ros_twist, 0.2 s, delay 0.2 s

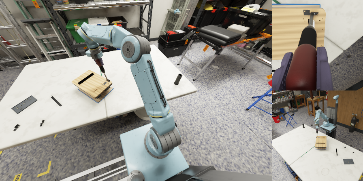R 619 204 285, -2 -8 -100, -64 -77 7, 34. Base. Camera 11 159 673, 59 -21 -78, -34 -94 0

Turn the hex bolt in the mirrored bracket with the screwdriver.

twist: {linear: {x: 0.000, y: 0.000, z: 0.000}, angular: {x: 0.00, y: 0.00, z: 0.00}}
gripper: {position: 0.025}
cmd_vel: {linear: {x: 0.000, y: 0.000}, angular: {z: 0.00}}
